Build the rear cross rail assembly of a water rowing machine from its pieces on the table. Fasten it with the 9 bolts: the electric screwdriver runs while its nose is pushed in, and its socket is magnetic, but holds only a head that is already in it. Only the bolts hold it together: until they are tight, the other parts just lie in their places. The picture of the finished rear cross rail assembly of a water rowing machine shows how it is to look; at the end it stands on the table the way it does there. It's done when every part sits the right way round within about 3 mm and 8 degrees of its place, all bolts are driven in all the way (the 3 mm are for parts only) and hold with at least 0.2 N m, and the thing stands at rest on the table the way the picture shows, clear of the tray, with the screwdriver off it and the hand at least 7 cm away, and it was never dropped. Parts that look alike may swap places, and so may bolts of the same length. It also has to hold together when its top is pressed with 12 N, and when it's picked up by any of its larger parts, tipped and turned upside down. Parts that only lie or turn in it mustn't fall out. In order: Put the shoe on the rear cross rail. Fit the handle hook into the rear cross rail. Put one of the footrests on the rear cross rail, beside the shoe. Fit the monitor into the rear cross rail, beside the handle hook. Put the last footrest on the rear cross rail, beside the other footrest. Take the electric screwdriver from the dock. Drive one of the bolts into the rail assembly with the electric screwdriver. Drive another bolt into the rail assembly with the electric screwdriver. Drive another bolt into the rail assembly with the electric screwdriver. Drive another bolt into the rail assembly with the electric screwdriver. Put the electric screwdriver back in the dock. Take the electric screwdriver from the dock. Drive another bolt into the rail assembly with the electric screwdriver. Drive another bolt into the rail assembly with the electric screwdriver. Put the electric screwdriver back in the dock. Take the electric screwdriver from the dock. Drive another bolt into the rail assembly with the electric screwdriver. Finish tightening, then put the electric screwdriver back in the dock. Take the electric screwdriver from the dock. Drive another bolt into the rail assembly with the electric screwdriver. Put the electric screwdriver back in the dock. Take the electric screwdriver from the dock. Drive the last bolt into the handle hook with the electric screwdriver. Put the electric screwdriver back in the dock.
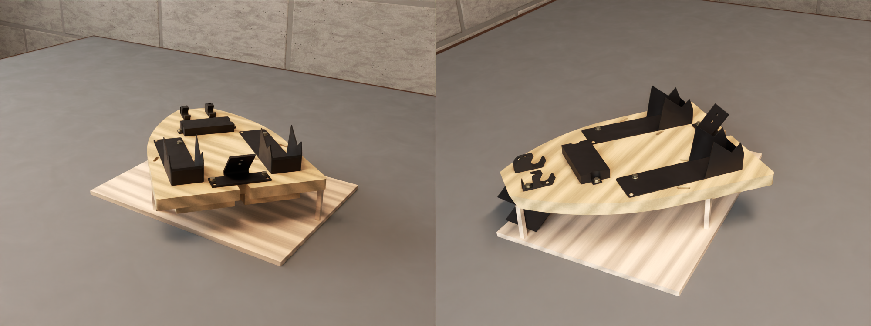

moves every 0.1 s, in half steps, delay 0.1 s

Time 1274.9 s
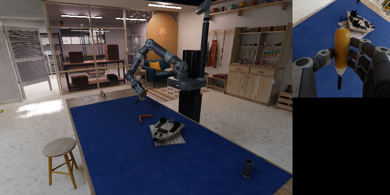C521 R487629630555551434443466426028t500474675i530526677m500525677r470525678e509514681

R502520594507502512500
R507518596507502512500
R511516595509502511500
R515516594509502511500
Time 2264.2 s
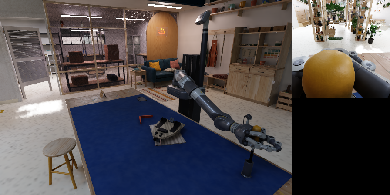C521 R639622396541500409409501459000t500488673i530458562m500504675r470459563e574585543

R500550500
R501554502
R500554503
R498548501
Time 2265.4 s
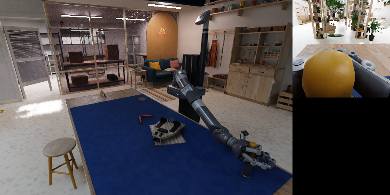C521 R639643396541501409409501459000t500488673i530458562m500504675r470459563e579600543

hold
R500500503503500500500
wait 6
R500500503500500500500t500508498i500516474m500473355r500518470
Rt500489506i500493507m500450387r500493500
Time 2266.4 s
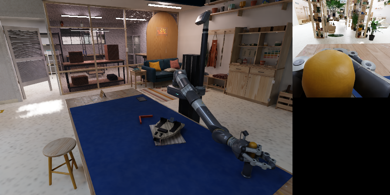C521 R639643396542501409409501458000t500488673i530458562m500504675r470459563e579600543

Rt500463511i500497566m500449447r500493558
Rt500436505i500548613m500500501r500539609
Rt500448496i500631605m500605542r500619610
Rt500468495m500623537r500637566
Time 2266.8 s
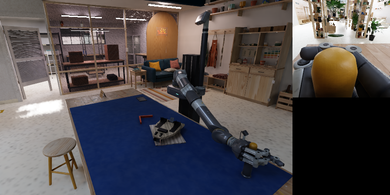C521 R639644397542501409409502458039t500429683i530490671m500492671r470483665e579600543

Rt500479494i500592511
Rt500486494i500534494
Rt500491496i500519494m500516495r500519494
Rt500497498
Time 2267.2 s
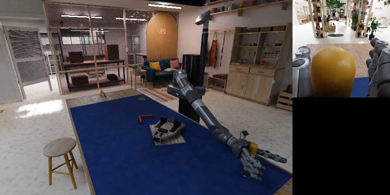C521 R639644397542501409409502459152t500408677i530580682m500585680r470584681e579600543

Ri500508497
Rm500502499r500502499
hold
R498500501
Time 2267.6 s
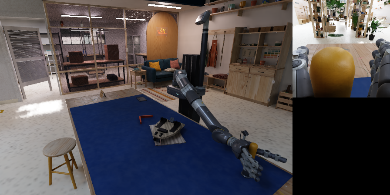C521 R639644397542501409409502458152t500407676i530590678m500590678r470591678e579600543

R497500505
R495498512
R491498523
R490498532497500500500
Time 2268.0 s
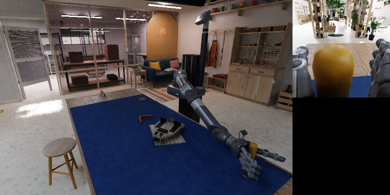C521 R638643400541501409409501459152t500406675i530590678m500591678r470591678e575596543

R488500539
R489500543497500500500t500507501i500494500m500494500r500494500e456472503
R487498544t500513501i500488500m500488500r500488500
R486498543497500500500t500512500m500488500
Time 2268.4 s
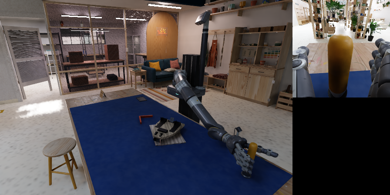C521 R635644409541499409409501459148t500413677i530584679m500584679r470584679e565589544

R488496541t500510499i500490499m500489499r500490499
R488500539497498500500t500507499i500490499m500489499r500490499
R489500530t500506500i500489500m500489500r500489500
R491500523497500500500t500506500i500488500m500488500r500488500
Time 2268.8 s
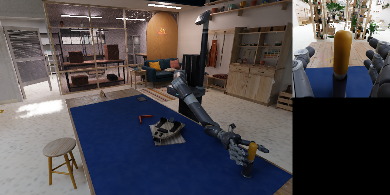C521 R632643417541498409409500459123t500423676i530570678m500570678r470571678e559584545

R497498518t500507499i500488500m500487500r500488500
R499500514t500508499i500488500m500488500r500488500
R496502508t500509500i500488500m500488500r500488500
R497500503t500509500i500488500m500488500r500488500
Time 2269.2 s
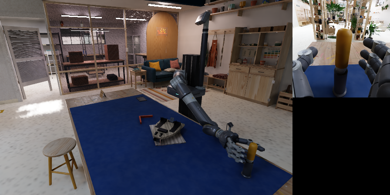C521 R632643420541497409409499459103t500431676i530558678m500557678r470558678e558583545

Rt500510500i500489500m500495500r500489500
Rt500511500i500495500m500495500r500495500
Rt500511500i500496500m500497500r500496500
Rt500511500
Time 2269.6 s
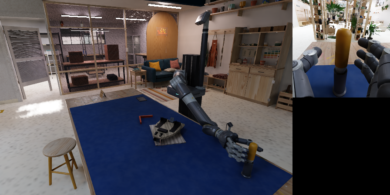C521 R631643420541497409409499459082t500443676i530547678m500548678r470547678e558583545

Rt500499500i500499500m500499500r500499500
Rt500507500i500495500m500494500r500494500
Rt500516498i500490499m500489499r500490499
Rt500525496i500487498m500486498r500487498
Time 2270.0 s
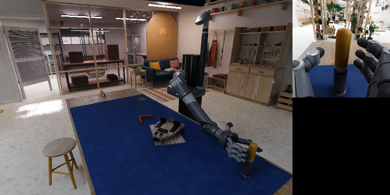C521 R631643420541497409409499459074t500448676i530544678m500544678r470544678e558583545

Rt500522496m500491499
Rt500494501i500508501m500508501r500508501
hold
hold
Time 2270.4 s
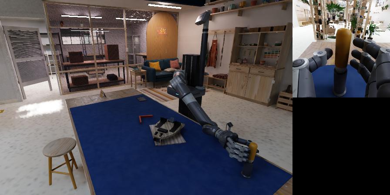C521 R631643420541497409409499459059t500460675i530542678m500541678r470541678e558583545

hold
hold
Rt500498500
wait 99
Rt500503500i500497500m500497500r500497500
R500500500503500500500t500505500i500495500m500495500r500495500
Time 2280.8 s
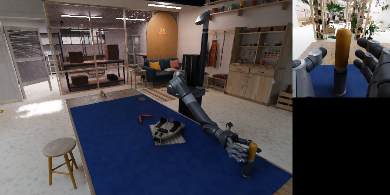C521 R631643420541497409409499459069t500453676i530545678m500545678r470545678e558583545

R499500498507500499500t500507500i500493500m500493500r500493500
R497498497506500498500t500508500i500493500m500494500r500493500
Rt500506499i500497499m500497499r500497499
Rt500515497i500492499m500492499r500492499
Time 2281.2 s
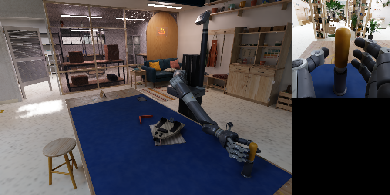C521 R631643420541500409409502459055t500460676i530538678m500538678r470538678e557581546

Rt500524493i500487497m500487497r500487497
Rt500526492i500485497m500485497r500485497
Rt500520494i500487498m500487498r500487498
Rt500489504i500503502m500504502r500504502
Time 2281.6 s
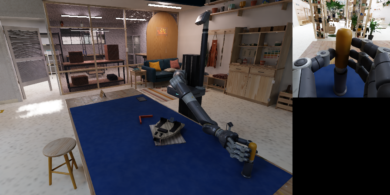C521 R631643420541500409409502459030t500476672i530529676m500528676r470528676e557581546

Rt500487505m500505503r500506503
Rt500486504i500504501m500505502r500506502
Rt500493503m500502501r500503501
Rt500499500i500501500r500500499
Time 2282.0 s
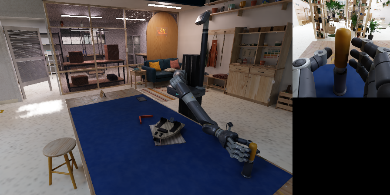C521 R631643420541500409409502459047t500463677i530533678m500533679r470533679e557581546

Rt500502499m500499499
Rt500503499i500499500
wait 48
R500498500503500497500
R502498499t500504500i500497500m500497500r500498500
R502500499503500497500t500503499i500498500m500499500r500499500
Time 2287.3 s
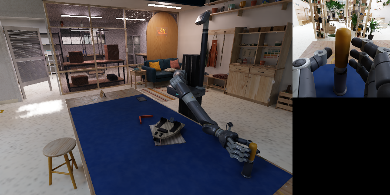C521 R631643419541500409409503459043t500466676i530532678m500532678r470532678e557581546

Rt500510497i500495499m500495499r500496499
Rt500517495i500491498m500492498r500491498
Rt500517495i500491498m500491498r500491498
Rt500496502i500501501m500501501r500500501
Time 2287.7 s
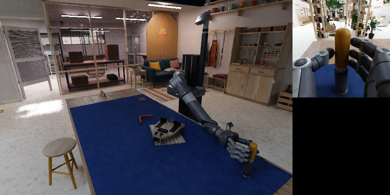C521 R631643419541501409409504459031t500474674i530527677m500528677r470528677e557581546

Rt500498501i500500501m500501501
Rt500509498i500494499m500495499r500495500
Rt500521492i500488496m500489497r500490497
Rt500525490i500487495m500487496r500487496
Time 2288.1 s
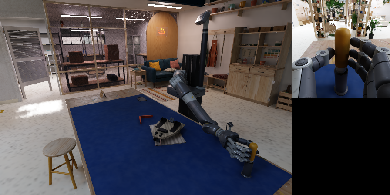C521 R631643419541501409409504459032t500473675i530527678m500528678r470528678e557581546

Rt500524490i500486496m500486496r500486496
hold
hold
hold
hold
hold
hold
Rt500524490
hold
hold
hold
Rr500487496
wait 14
Rm500487497
hold
hold
hold
hold
hold
hold
hold
hold
hold
hold
hold
hold
Rt500525489
hold
hold
hold
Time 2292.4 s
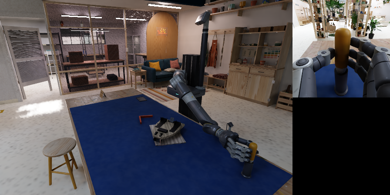C521 R631643419541501409409504459029t500475674i530526678m500527678r470527677e557581546

R498496501498500501500m500487496
R498492501
R498482501497500503500
R498474504494500502500
R501472504494500502500e491490502
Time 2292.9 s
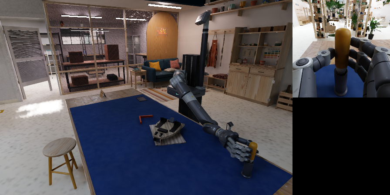C521 R631641419541500409409502459029t500475674i530526678m500527678r470527677e557579546

R503474503494500502500
R500478503
R500486503497498500500
R500490500
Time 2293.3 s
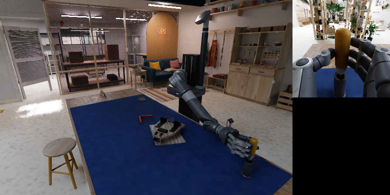C521 R631637420541497409409500459029t500475674i530526678m500527678r470527677e556577546

hold
hold
hold
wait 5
R498494501
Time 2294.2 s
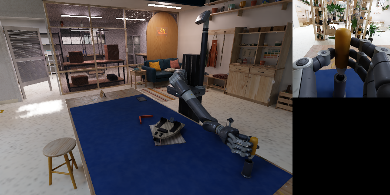C521 R631636420542497409409500458029t500475674i530526678m500527678r470527677e556578546

R498484501
R500468500
R500454500e503454497
R500444500e505440496
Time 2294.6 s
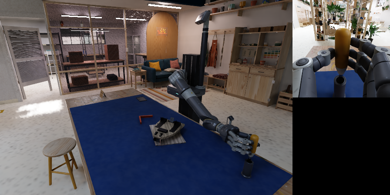C521 R631630420542497409409500458029t500475674i530526678m500527678r470527677e556572547

R501438502e502436496
R500440503e499438496
R498442501e496440495
R500448500i500487496e496448493
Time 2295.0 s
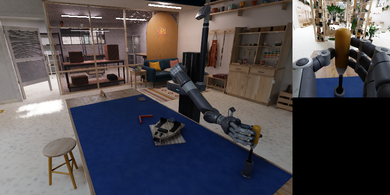C521 R631617420542497409409500458029t500475674i530526678m500527678r470527677e556559547

R500460500e496458493
R500474500e496472493
hold
hold
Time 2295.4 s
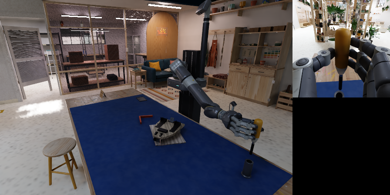C521 R631611420542497409409500458029t500475674i530527678m500527678r470527677e556553547

hold
hold
hold
hold
